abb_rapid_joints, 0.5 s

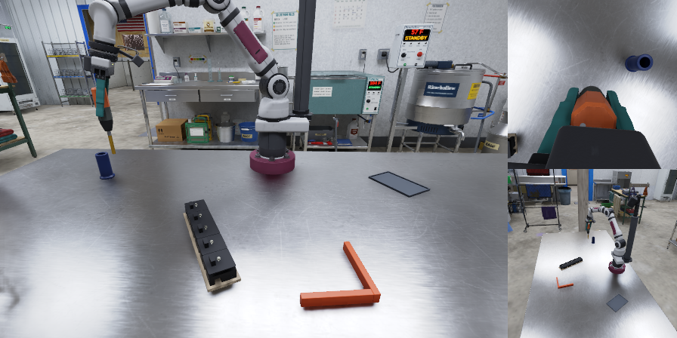R joints 65 31 74 -20 69 -15, 215 -475 1008, 9 -24 -97, -93 -36 1, 33. Camera 896 -5 1137, -91 -7 -40, -7 100 -1
MoveAbsJ [65.1,31.3,74.5,-20.3,69.3,-15.1], vmax, fine, tool0;
g_MoveTo 33.1;

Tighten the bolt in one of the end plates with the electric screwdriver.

MoveAbsJ [48.0,24.1,85.5,-26.2,67.2,13.3], vmax, fine, tool0;
g_MoveTo 0.0;
